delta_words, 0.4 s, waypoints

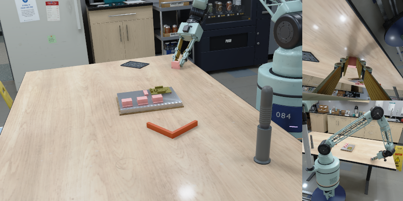R 123 518 1824, -41 71 -57, 81 0 -58, 32. Base. Camera 550, -2 38 93, 100 6 0

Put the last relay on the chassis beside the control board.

R left 1 up 30 near 9 cw 1 close 32 B500500500
